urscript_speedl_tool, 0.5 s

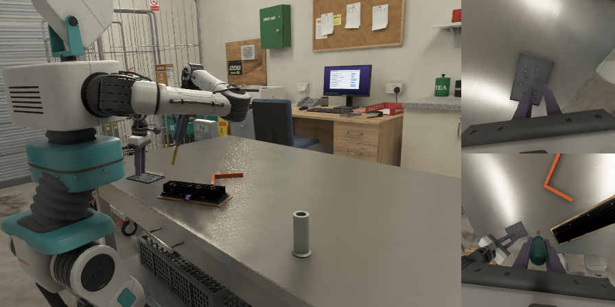R -213 260 1328, -33 91 25, 29 35 -89, 30. L -420 434 1479, -11 99 2, -20 0 -98, 25. Base. Camera 472, -1 25 97, 100 6 0

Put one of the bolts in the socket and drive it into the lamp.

speedl(in_tool([0.000, 0.000, 0.000, 0.00, 0.00, 0.00]), a=5) # right
rq_move(255) # right
speedl(in_tool([0.002, -0.002, 0.004, 0.02, -0.03, 0.14]), a=5) # left
rq_move(224) # left
set_base([0.000, 0.000, 0.000])
